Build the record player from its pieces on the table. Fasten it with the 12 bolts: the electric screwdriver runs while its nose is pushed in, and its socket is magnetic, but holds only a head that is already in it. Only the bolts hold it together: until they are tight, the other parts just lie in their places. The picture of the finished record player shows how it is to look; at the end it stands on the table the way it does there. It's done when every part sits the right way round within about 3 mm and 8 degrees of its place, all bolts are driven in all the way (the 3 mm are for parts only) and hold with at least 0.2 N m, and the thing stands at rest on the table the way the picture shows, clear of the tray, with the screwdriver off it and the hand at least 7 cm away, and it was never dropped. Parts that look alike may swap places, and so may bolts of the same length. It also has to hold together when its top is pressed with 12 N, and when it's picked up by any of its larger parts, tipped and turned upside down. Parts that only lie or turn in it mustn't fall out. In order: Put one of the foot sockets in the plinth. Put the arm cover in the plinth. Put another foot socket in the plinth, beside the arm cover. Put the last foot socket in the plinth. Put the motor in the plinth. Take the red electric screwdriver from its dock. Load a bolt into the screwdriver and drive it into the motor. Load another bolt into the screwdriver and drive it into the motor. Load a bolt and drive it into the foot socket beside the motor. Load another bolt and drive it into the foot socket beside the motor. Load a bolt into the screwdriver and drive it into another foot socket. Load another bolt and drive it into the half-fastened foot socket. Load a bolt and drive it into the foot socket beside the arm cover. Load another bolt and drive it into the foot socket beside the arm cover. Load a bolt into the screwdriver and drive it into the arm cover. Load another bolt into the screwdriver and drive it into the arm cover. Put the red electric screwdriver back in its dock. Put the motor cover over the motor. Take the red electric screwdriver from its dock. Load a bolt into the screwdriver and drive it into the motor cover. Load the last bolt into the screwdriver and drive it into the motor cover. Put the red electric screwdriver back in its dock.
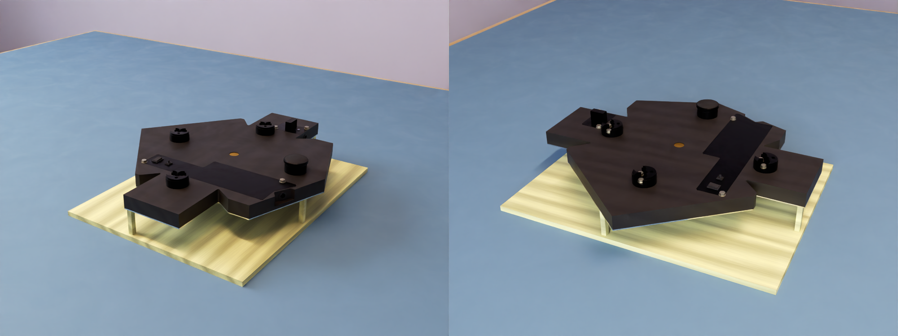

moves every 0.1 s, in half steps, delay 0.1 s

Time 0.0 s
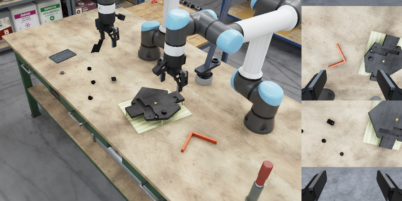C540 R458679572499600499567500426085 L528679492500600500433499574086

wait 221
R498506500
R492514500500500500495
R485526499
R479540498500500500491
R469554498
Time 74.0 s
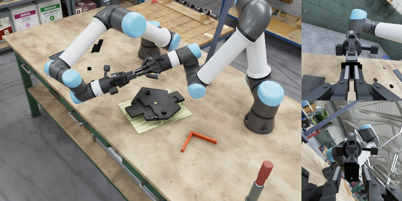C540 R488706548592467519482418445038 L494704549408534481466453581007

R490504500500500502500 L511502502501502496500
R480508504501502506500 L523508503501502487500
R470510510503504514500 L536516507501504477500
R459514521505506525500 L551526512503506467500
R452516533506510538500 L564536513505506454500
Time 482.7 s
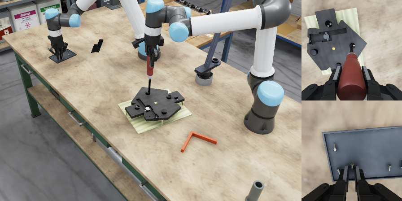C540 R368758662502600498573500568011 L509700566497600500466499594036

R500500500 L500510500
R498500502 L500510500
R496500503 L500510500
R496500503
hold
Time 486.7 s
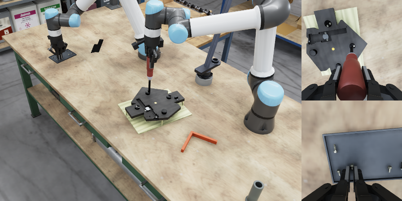C540 R368759663502600498573500568006 L508702566498600500466500594036

hold
hold
L502506500
hold
hold
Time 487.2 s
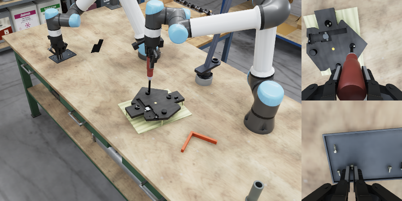C540 R368759663502600498573500568006 L509702566497600499466500594036

hold
hold
hold
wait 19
R500500500500500500494
hold
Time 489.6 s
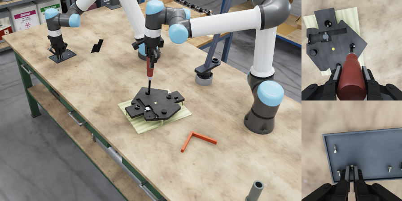C540 R368759663502600498573500568006 L509702566497600500466500594036

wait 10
R500502500
hold
R500504500500500500507
hold
hold
hold
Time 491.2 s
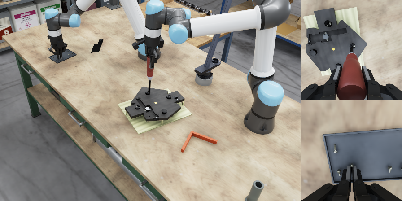C540 R367759663502600498573500568003 L509702566497600500466500594036

R500502500500500500490
hold
hold
hold
hold
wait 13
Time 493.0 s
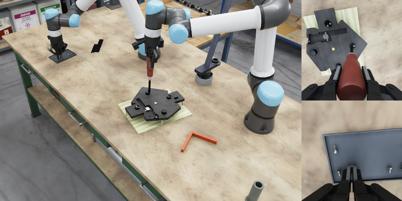C540 R367759663502600498573500568002 L509702566497600500466500594036

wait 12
R500498500 L500502500
R500492500 L500494502
R504478497502502500500 L500480502
R509466496504506497500 L499466504
R522460487509512494500 L488446509
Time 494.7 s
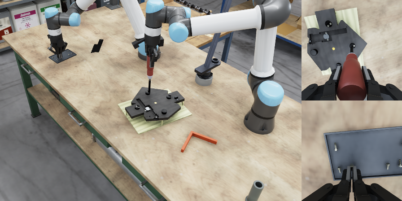C540 R368756662502600499574499568002 L509699566497600499466500594036

R534462479516518488500 L475442517
R550466467523526485500 L459446529
R567474459530536479500 L445450540
R580482453536542476500 L433462549
R587488447539544473500 L426472554
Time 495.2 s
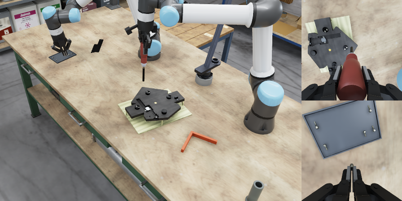C540 R381747655516597515586479546002 L499685574498600499466500594036

R592492444541548473500 L422482557
R591494446539548473500 L427488552
R592492444539548471500 L438496546
R592492440539550471500 L451502537500500502500
R590492440541550471500 L465508526
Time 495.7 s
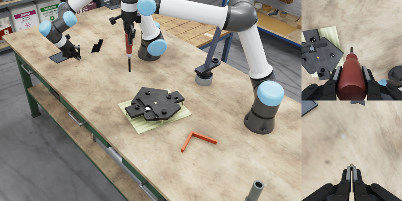C540 R406744639548581534587451493002 L480682588498600499466500594036

R588492441541550471500 L477512515
R588492441539550471500 L489512506
R590492440539550471500 L498508502
R592494440539550471500 L502502500
R592494440539550473500 L502500500
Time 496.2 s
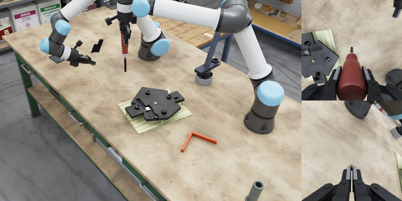C540 R429742623580553529558446439002 L476685591497600499466500594036

R590496440539550473500
R589496438539552473500
R589494436539552473500
R586492435537550474500
R585492437538550476500
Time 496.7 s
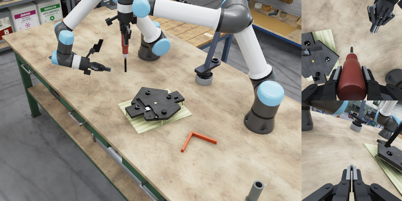C540 R453740607597525504512467406002 L476685591497600499466499594036

R582492444536548476500
R568492453531540481500
R551494463525532484500
R535494474518524488500
R523496483511516494500
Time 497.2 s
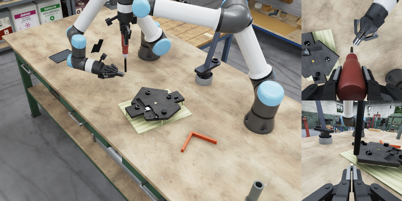C540 R471739594596510474475496403002 L476685591497600499466500594036

R512498491505508497500
hold
hold
hold
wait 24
L500502500
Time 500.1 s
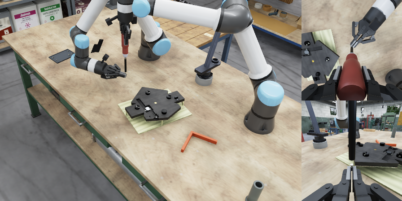C540 R474738592595509470470500405002 L476685591497600499466500594036

L500506500
L500508500
L500506500
L500506500
L502504500
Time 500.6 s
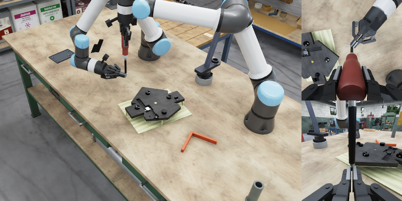C540 R474738592595509470470500405002 L476687591497600499466500594036

L502504500
L500504502
L498506502
L500508500
L500510500
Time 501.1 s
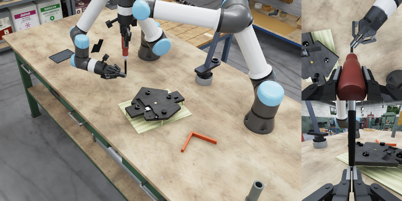C540 R474738592595510470470500405002 L476688591497600499466500594036

L500512500
hold
hold
L500502502
L500496502
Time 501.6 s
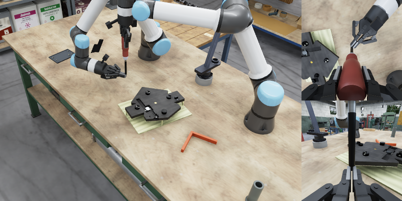C540 R474739592595510470469500405002 L476689591497600499466500594036

L500496502
hold
hold
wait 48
R500500500500500500514
R500500500500500500509
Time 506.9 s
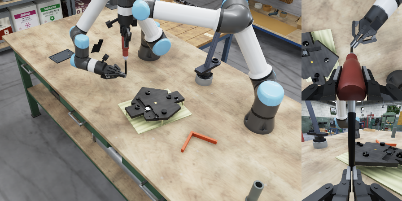C540 R474738592595509470470500405002 L476689591497600499466500594036

hold
hold
R498500500 L502496498
R492500502 L504494497
R485498505498498500500 L511492494
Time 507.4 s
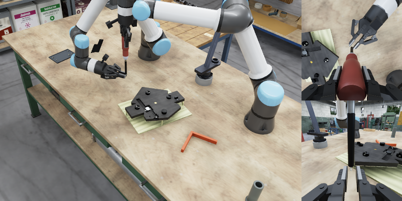C540 R474738592595509470470500405015 L476689591497600499466500594036

R476498513494494501500 L523492485
R466498523488486502500 L540492477
R456500536481478506500 L555492472
R448502546473468510500 L570496465
R440502555464458512500 L583498456
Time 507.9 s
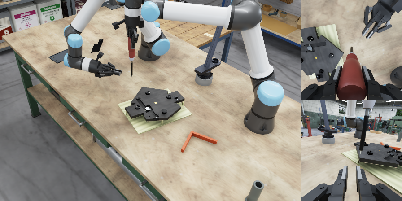C540 R465738598598510480482488402015 L486687585497600500466499594036

R436504565458452513500 L588502453
R431504570454446514500 L594504452
R429506570452442516495 L596506453
R431506570450440517500 L595506456
R431506570450440517500 L589508457
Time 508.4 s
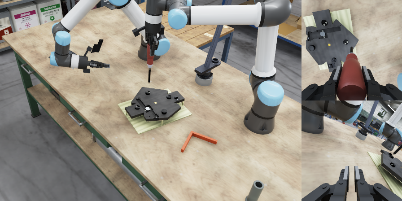C540 R447739616595524519529451418010 L511689573496600500466499594036

R431506570450442517500 L581508458
R427506570451442518500 L573512460
R427506570451442518500 L559516469
R426508569451440518500 L544520476
R428510566451442518500 L528520488
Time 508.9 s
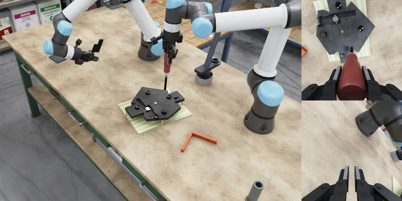C540 R428741636572553545568432472010 L530693563497600500466499594036

R426508567451442518497 L517518492
R426506565451442520505 L507512496
R426504565451442520500 L502508500
R428504564449442521500
R429504562449442521500
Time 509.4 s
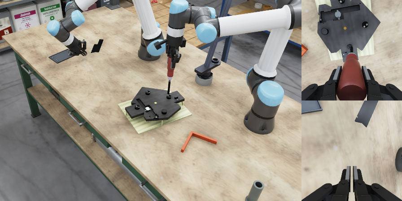C540 R408743653538583542574446540004 L534698561497600500466499594036

R429504560451442520500
R428508558451444520500
R433510553455450518500
R444514546462458516500
R457518538470466514500
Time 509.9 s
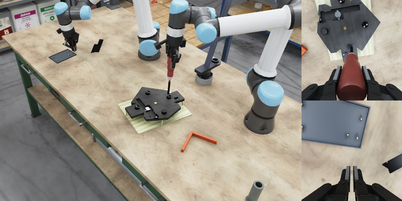C540 R390745669510599513548484586005 L534698561497600500466499594036

R469522527478474511495
R482522514485486507500
R493520508493494504500
R496516503
R498510500
